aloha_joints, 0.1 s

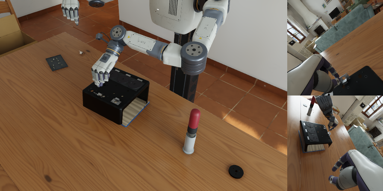R joints 25 61 5 118 91 -94 -16, 440 -328 1073, 0 0 -100, 65 76 1, 4, tips 15 33 125, 16 61 126, 6 44 75, -10 41 66, -21 39 59. L joints 73 20 -84 101 25 -91 87, 600 19 952, 21 3 -98, -97 -15 -21, 0, tips 16 -40 123, 17 -51 124, 6 -45 63, -10 -43 56, -22 -42 51. Torso joints 705. Base. Camera 1075 708 1611, -55 -51 -66, -68 74 0
[1.272, 0.350, -1.472, 1.768, 0.437, -1.589, 1.522, 0.00, 0.016, -0.040, 0.123, 0.017, -0.051, 0.124, 0.006, -0.045, 0.063, -0.010, -0.043, 0.056, -0.022, -0.042, 0.051, 0.432, 1.070, 0.087, 2.066, 1.581, -1.636, -0.272, 0.04, 0.015, 0.033, 0.125, 0.016, 0.061, 0.126, 0.006, 0.044, 0.075, -0.010, 0.041, 0.066, -0.021, 0.039, 0.059, 0.705, 0.000, 0.000, 0.000]

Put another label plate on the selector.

[1.271, 0.350, -1.472, 1.767, 0.437, -1.589, 1.522, 0.00, 0.016, -0.048, 0.120, 0.018, -0.045, 0.122, 0.006, -0.045, 0.063, -0.010, -0.043, 0.056, -0.021, -0.042, 0.051, 0.433, 1.071, 0.086, 2.065, 1.581, -1.636, -0.272, 0.04, 0.015, 0.033, 0.125, 0.016, 0.061, 0.126, 0.006, 0.043, 0.074, -0.010, 0.040, 0.066, -0.021, 0.039, 0.059, 0.705, 0.000, 0.000, 0.000]
